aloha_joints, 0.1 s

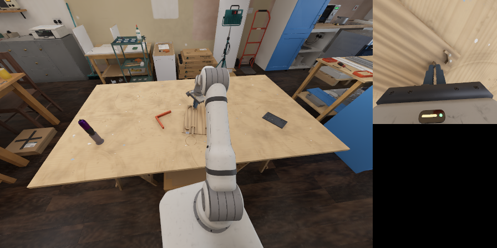R joints 13 51 73 8 54 50, 723 -126 39, 8 10 -99, 92 37 11, 6. Torso joints 405. Base. Head -14 48. Camera 0 131 675, 65 -17 -74, -25 -97 0
[0.227, 0.894, 1.271, 0.146, 0.934, 0.870, 0.06, 0.405, 0.000, 0.000, 0.000, -0.252, 0.836]

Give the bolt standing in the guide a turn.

[0.223, 0.884, 1.298, 0.136, 0.896, 1.051, 0.00, 0.405, 0.000, 0.000, 0.000, -0.251, 0.836]
